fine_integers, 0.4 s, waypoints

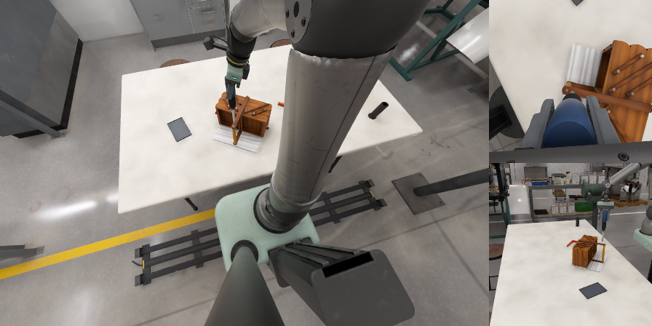R 471 52 354, 8 24 -97, 94 -33 0, 34. Base. Camera -11 134 799, 39 -11 -91, -28 -96 0
47112,5218,35372,-24245,-17171,-3136,3414,0,0,0

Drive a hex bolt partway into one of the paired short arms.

54650,1099,35630,-25741,-15116,-3477,2431,-5,3,0
